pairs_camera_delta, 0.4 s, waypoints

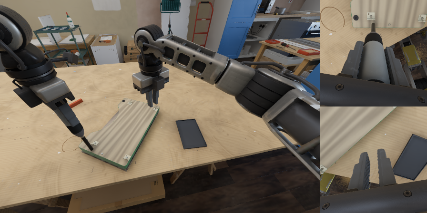R -27 -17 456, 0 74 67, 75 -44 49, 14. L -246 31 335, 3 75 67, 83 35 -43, 32. Base. Head 4 42. Camera 451, 0 -74 -67

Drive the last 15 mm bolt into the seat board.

R: position x=+0 y=+0 z=+0 grip=-1 | L: position x=-1 y=-2 z=-1 rotation rx=+0.6 ry=-0.3 rz=+1.1 grip=-32 | base forward=+0 left=+0 turn_left=+0.0 | head pan=-0.1 tilt=+0.0
